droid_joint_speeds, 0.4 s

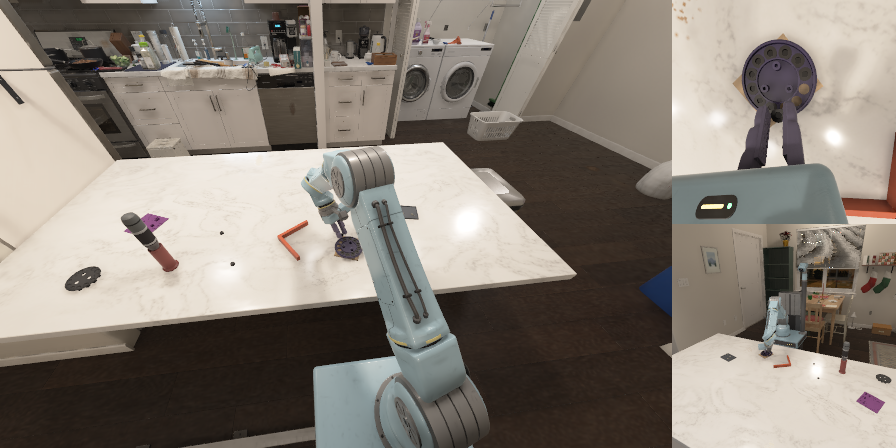R joints -15 48 2 83 -43 95 -46, 555 98 818, -40 -34 -85, -65 76 0, 16. Torso joints 407. Base. Camera 21 175 1397, 71 -8 -70, -12 -99 0

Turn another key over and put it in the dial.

[-0.01, 0.02, 0.01, 0.03, 0.02, -0.07, 0.05, 0.88, 0.000, 0.000, 0.000, 0.000]
